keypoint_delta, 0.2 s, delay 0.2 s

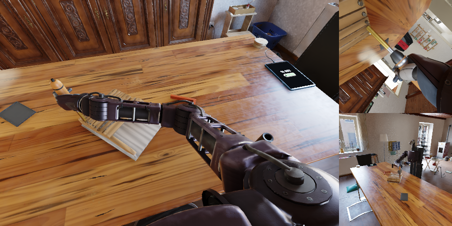R -363 391 388, -45 8 89, -87 19 -46, 0, tips 16 58 95, 17 62 105, 4 35 103, -10 47 101, -23 58 92. Base. Head -24 53. Camera 578, 0 80 60, 100 0 0

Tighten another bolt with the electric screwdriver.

R500496499t504525477i499485497m500494496r500500500l500500500 B500500500
